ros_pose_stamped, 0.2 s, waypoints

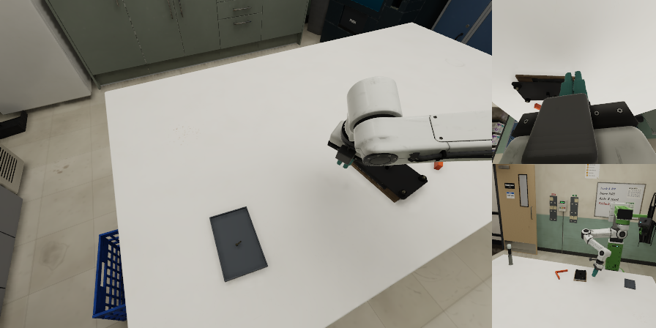R 723 -220 65, 13 -28 -95, 91 41 0, 6. Base. Head -25 52. Camera 510 163 505, 56 -26 -79, -42 -91 0
pose: {position: {x: 0.7234, y: -0.2199, z: 0.0646}, orientation: {x: 0.537, y: 0.828, z: -0.084, w: 0.135}}
gripper: {position: 0.0061}
base: {forward: 0.0000, left: 0.0000, turn_left: 0.000}
head: {pan: -0.436, tilt: 0.907}

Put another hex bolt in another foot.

pose: {position: {x: 0.7276, y: -0.2616, z: 0.0587}, orientation: {x: 0.546, y: 0.811, z: -0.115, w: 0.176}}
gripper: {position: 0.0037}
base: {forward: 0.0001, left: 0.0006, turn_left: 0.000}
head: {pan: -0.422, tilt: 0.917}
